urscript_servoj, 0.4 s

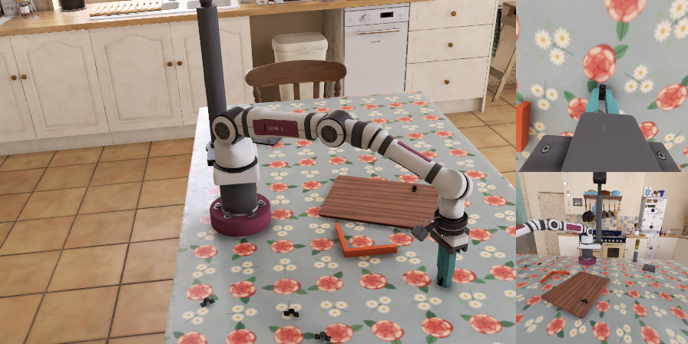R joints 36 76 36 -23 80 -75, 459 -339 13, 1 0 -100, 27 -96 0, 11. Camera 45 -1306 819, 1 89 -46, 100 -4 -7
servoj([0.6355, 1.3265, 0.6324, -0.3994, 1.4004, -1.3035])
rq_move(220)

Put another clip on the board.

servoj([0.6283, 1.2720, 0.6595, -0.4115, 1.4328, -1.3168])
rq_move(255)
